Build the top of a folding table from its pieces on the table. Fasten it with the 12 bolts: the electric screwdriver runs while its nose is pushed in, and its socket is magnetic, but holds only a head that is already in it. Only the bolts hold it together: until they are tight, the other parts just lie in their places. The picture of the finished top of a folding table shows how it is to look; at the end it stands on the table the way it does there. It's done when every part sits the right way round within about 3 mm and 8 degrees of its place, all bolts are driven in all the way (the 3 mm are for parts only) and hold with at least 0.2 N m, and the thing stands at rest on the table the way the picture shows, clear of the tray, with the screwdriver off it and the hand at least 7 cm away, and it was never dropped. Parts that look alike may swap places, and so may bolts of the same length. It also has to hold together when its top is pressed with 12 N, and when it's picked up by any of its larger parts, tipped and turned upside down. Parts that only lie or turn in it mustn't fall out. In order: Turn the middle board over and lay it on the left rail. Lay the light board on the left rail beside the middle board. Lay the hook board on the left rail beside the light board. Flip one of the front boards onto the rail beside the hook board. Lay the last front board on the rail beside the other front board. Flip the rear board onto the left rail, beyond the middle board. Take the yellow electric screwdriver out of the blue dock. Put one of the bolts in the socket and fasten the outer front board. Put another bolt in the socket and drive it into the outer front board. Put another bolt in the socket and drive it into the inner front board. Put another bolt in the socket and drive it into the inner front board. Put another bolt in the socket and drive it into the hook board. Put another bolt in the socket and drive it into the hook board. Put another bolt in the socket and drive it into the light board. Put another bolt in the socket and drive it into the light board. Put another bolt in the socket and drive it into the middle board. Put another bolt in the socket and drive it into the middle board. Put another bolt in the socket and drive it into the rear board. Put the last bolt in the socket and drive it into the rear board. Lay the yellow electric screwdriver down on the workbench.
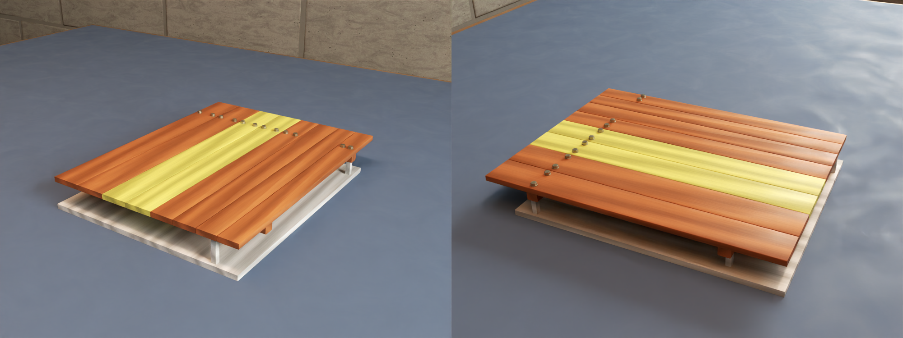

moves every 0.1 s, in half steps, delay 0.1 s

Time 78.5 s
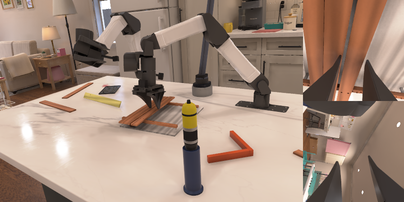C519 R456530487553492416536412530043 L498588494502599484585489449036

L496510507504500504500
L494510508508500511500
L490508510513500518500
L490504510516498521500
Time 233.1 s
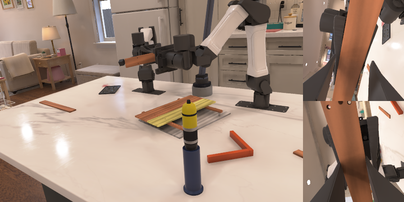C519 R499543518558503419501600504034 L505543522443504582513599505052

L496494504
hold
hold
hold
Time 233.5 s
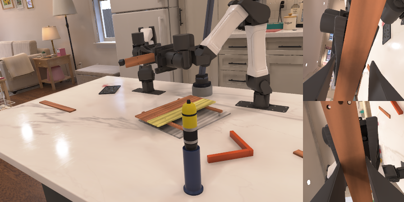C519 R499543518558503419501600504034 L504542523444504582513599504052

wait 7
L497496500500498500495
hold
hold
L500496503500500500495
hold
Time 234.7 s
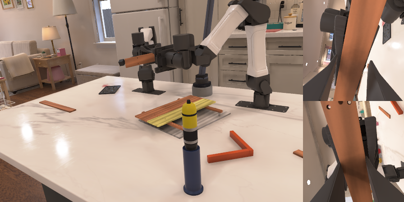C519 R499543518558503419501600504034 L504542523443504582513599504042

L499496501500500500495
hold
L499496501500500500495
hold
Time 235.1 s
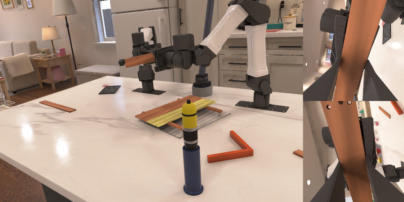C519 R499543518558503419501600504034 L504542523443504582513599504035

L499496501499500501495
hold
L499496501500500500495
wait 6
R500496497497500503517
hold
hold
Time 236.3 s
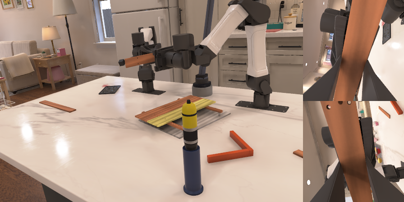C519 R499543518558504419501600505043 L504542523443504582513599504034

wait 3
R500494500497500500500
hold
R500500497
hold
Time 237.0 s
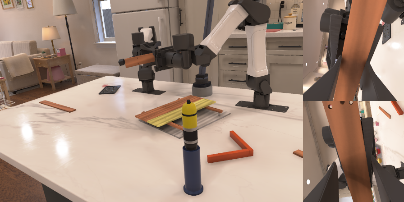C519 R499542519558503419500600503051 L504542523443504582513599504034

hold
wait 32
R499500504 L501496499
R493500510 L503496492
R484502516501502499500 L500500486499496499500
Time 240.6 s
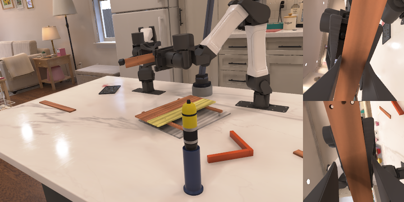C519 R499542519558502419500600503051 L504542522443504582514599504034

R473504518504506499500 L493504476496490499500
R459504516508510497500 L483512466492484494500
R443504511513516496500 L472520458484478490500
R426500497517524494500 L462530451476470484500
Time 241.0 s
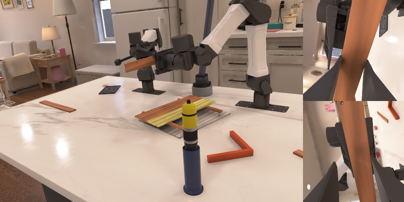C519 R492543522553505416502600507051 L502546517438510577518598502034

R417498485521530496500 L458536446469466480500
R404500475523534497500 L465542445463468475500
R392508469528538497500 L477546443459474470500
R385520470533542496500 L499550442455480466500
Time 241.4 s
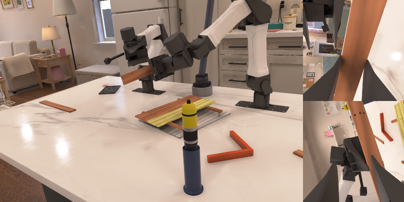C519 R474543518534517408508598521051 L495555507427537557536592486034

R388522476534540497500 L520554443455488463500
R390530483537540497500 L541554445456496459500
R394532490535538499500 L555552448458502455500
R393534500537536500500 L572546450459508453500
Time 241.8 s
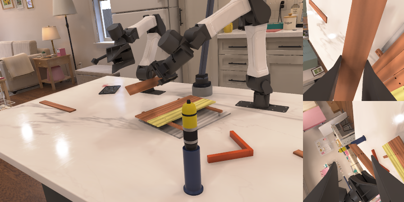C519 R452548514508539408519590540051 L500566496439571535560571463034

R390538509538536499500 L581542453462514453500
R391542516540534500500 L589540456467520453500
R395546520541532499500 L593540457469524452500
R398548528541530499500 L595538462473526453500
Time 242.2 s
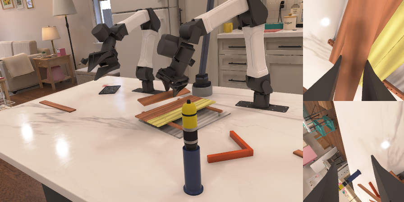C519 R431556516488561422531577556051 L517576487469593518573536442034

R400548538544530499500 L592534462477528455500
R407550548547528499500 L579530466482526459500
R414550552545526497500 L566526473487522465500
R418554559545524497500 L549520479491516475500
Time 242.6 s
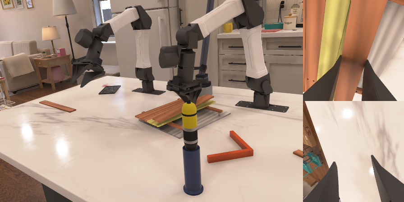C519 R412565523476582448544557569051 L534583480501600506567503426034

R419554564547522496500 L538514487496512482500
R424556571548520494500 L521508493
R425556575549518493500 L511504497500502494500
R434554578548516491500
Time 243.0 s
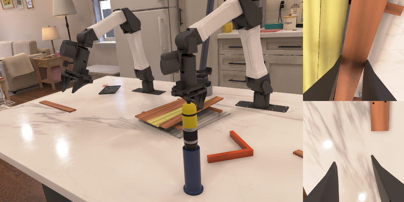C519 R397576536473594480557533576051 L540585477511599502562495421034

R442548578545514491500
R452542571541510493500
R459534561535508493500
R470526544525506494500
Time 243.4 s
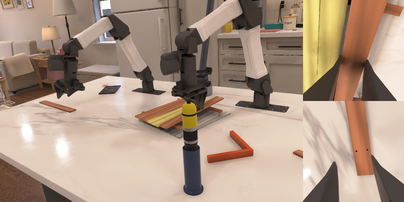C519 R386585551477597511564507576051 L540585477511599502562495421034

R480518531518504496500
R489510517
R493504507504500499500
R497502503
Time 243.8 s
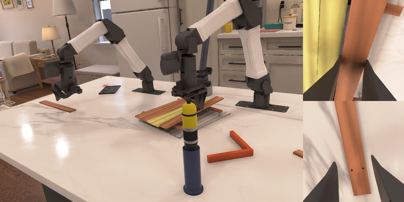C519 R383588556480596521566497575051 L540585477511599502562495421034

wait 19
L504502499499502501500
L503502500497502503500
L503500497494500506500
L500498497493500507500
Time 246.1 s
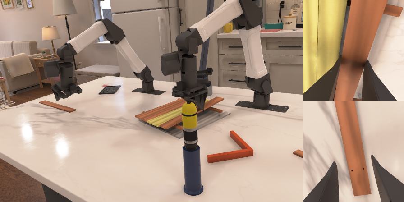C519 R383587556480596521566498575051 L540585478511599502561495421034

L499496499494500508500
L497496500496500507500
L499496501
hold
